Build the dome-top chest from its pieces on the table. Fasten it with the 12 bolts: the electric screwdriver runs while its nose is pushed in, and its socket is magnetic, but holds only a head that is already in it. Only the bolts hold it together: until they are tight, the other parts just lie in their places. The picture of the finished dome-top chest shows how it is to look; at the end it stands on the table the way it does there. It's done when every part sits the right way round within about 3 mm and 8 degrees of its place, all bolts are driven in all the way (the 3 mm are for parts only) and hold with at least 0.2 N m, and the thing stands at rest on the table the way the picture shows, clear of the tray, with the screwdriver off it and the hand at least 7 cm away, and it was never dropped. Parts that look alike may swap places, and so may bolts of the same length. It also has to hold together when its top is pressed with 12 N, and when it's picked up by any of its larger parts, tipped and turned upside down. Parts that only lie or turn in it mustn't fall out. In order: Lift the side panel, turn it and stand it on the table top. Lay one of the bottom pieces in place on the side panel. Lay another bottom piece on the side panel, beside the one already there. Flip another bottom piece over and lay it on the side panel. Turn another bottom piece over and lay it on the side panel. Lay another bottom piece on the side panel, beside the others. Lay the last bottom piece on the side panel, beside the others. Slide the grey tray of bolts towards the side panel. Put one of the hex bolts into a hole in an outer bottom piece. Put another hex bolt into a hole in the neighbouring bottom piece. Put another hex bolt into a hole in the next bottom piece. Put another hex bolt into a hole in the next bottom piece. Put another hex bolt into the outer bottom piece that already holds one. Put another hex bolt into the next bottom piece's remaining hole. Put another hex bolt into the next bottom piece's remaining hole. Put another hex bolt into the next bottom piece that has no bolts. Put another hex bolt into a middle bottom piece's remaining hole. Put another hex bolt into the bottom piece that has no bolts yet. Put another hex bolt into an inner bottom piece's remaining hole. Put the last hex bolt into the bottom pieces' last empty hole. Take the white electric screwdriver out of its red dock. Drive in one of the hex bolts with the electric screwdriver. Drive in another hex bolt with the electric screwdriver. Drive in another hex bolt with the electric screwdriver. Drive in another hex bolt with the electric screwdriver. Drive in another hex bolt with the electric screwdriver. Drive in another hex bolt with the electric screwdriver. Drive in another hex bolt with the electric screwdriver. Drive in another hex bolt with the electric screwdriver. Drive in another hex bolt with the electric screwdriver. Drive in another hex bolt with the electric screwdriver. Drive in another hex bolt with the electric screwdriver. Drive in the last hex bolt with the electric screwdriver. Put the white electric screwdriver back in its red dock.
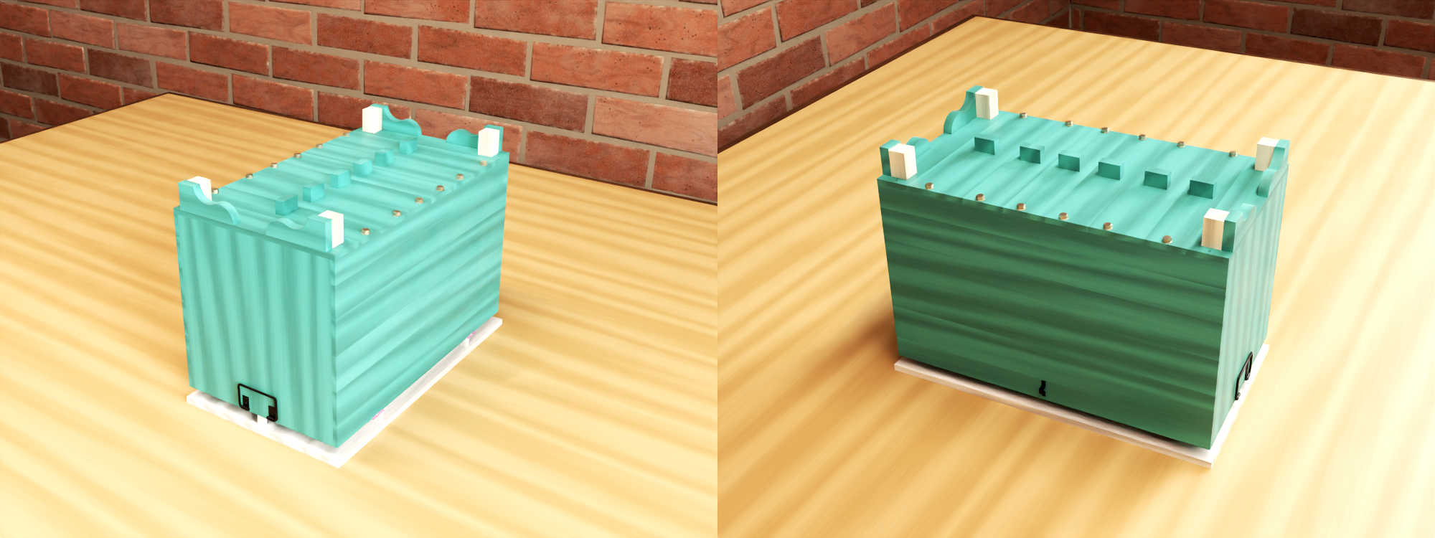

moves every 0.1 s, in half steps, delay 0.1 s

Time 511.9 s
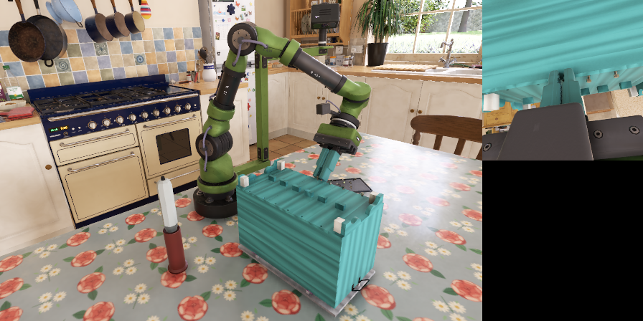C523 R542578407454577456568499426006e501498445

hold
hold
hold
hold
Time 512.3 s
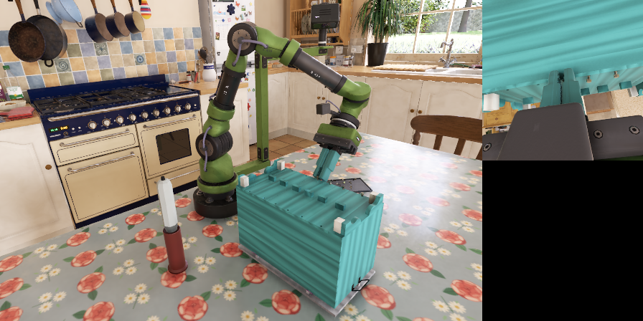C523 R542578407454577456568499426006e501498445

hold
hold
hold
hold
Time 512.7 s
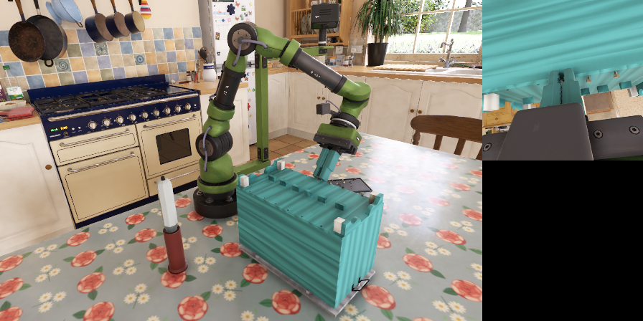C523 R542578407454577456568499426006e501498445

hold
hold
hold
hold
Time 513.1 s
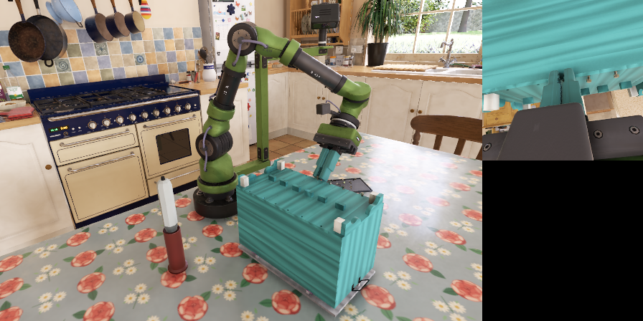C523 R542578407454577456568499426006e501498445

hold
hold
hold
hold
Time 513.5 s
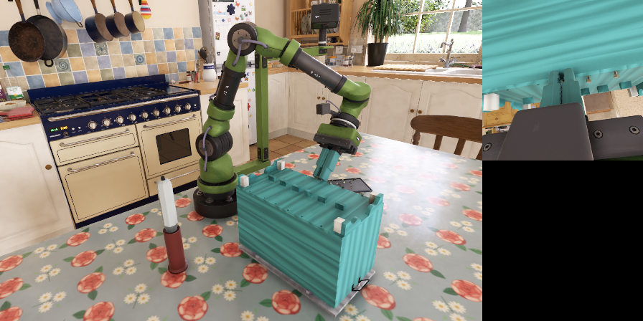C523 R542578407454577456568499426006e501498445

hold
hold
hold
hold
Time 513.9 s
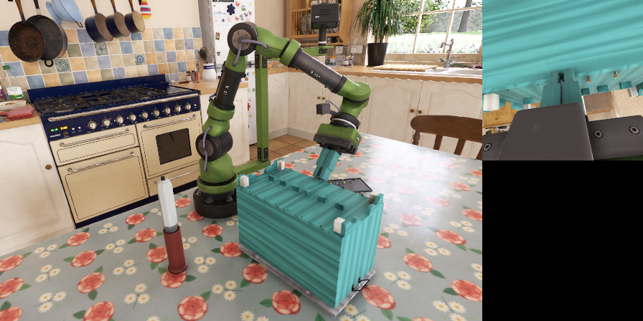C523 R542578407454577456568499426006e501498445

hold
hold
hold
hold
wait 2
